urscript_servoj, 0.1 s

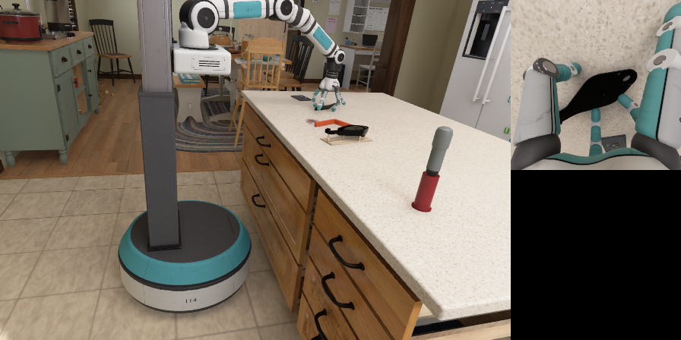R joints -19 75 49 4 57 -104, 726 242 777, -3 5 -100, -52 86 5, 82, tips 0 -48 147, 113 -37 129, 29 39 146, -29 40 146, -112 -36 130. Torso joints 695. Base. Camera -51 -1357 1184, 23 88 -41, 97 -23 6
servoj([-0.3282, 1.3017, 0.8491, 0.0619, 1.0016, -1.8198])
rq_move(123)
set_thumb([0.000, -0.048, 0.147])
set_index([0.113, -0.037, 0.129])
set_middle([0.029, 0.039, 0.146])
set_ring([-0.029, 0.040, 0.146])
set_little([-0.112, -0.036, 0.130])
set_torso([0.695])
set_base([0.000, 0.000, 0.0000])

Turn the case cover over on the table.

servoj([-0.3294, 1.3066, 0.8528, 0.0602, 0.9941, -1.8158])
rq_move(144)
set_thumb([0.000, -0.037, 0.147])
set_index([0.113, -0.036, 0.130])
set_middle([0.022, 0.031, 0.146])
set_ring([-0.029, 0.039, 0.147])
set_base([0.000, 0.000, 0.0002])
